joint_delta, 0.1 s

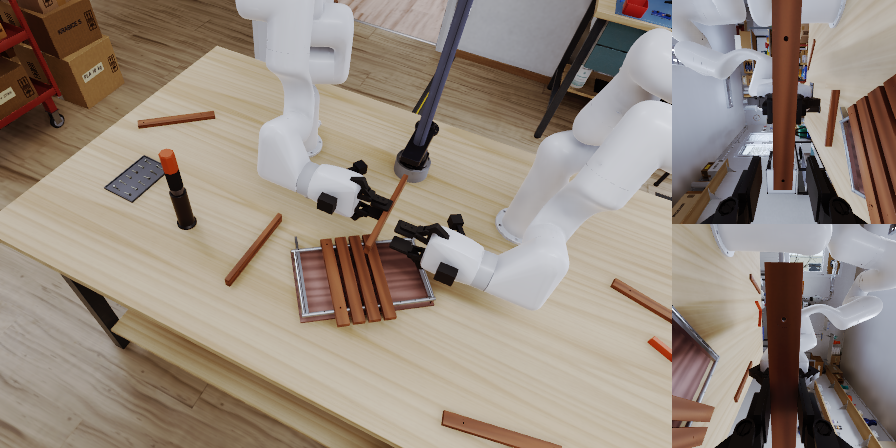R joints 30 5 -11 154 108 84 109, 347 4 191, 0 100 -1, -2 1 100, 25. L joints 137 -14 -136 147 86 81 -67, 397 82 191, 0 -100 0, 0 0 -100, 45. Camera 958 134 887, -59 -21 -78, -42 90 8

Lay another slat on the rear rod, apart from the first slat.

R502475499494476460453475 L482512454481426521506500
